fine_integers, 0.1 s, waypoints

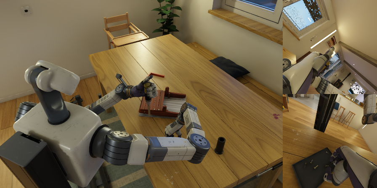R 460 -299 19, -17 -12 -98, -61 79 1, 10, tips 18 28 107, 18 63 108, 6 44 74, -10 40 66, -21 39 60. L 397 -199 414, -71 -66 25, -70 65 -29, 0, tips 68 -94 80, 22 -49 87, 5 -44 82, -11 -42 79, -29 -46 75. Base. Camera -293 -539 1037, 68 38 -63, 43 -90 -7
46008,-29945,1925,9558,-27781,910,1030,1758,2779,10672,1776,6255,10780,629,4363,7434,-957,3987,6620,-2137,3917,5964,39710,-19920,41362,3065,-13431,8875,0,6800,-9374,7972,2177,-4922,8672,495,-4432,8226,-1114,-4169,7856,-2881,-4566,7484,0,0,0

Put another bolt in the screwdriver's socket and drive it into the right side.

45869,-29918,852,9485,-27884,924,744,1761,3142,10674,1756,6197,10769,625,4367,7448,-958,3998,6590,-2097,3921,5868,39707,-19861,41333,3065,-13486,8870,0,6469,-9541,8014,2179,-4842,8328,499,-4449,7827,-1138,-4223,7567,-2885,-4546,7367,14,17,-2
